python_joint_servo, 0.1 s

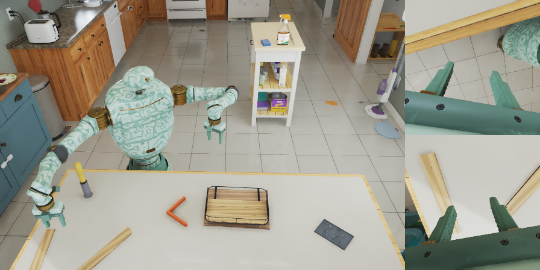R joints 100 56 -67 44 119 -127 55, 574 -580 167, 0 0 -100, 41 91 0, 57. L joints 99 68 -71 124 142 -129 -138, 429 301 182, 0 0 -100, -87 -49 0, 62. Torso joints 212. Base. Camera 1684 -400 1305, -71 36 -60, 47 88 -4
right.servo_j([1.743, 0.975, -1.170, 0.768, 2.083, -2.221, 0.965])
right.gripper.move(0.057)
left.servo_j([1.721, 1.183, -1.240, 2.173, 2.478, -2.246, -2.403])
left.gripper.move(0.062)
torso.move(0.212)
base.move(0.000, 0.000, 0.000)

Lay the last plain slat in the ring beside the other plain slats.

right.servo_j([1.744, 0.972, -1.171, 0.766, 2.082, -2.221, 0.966])
left.servo_j([1.719, 1.183, -1.240, 2.170, 2.476, -2.245, -2.407])
base.move(-0.022, -0.033, -0.012)
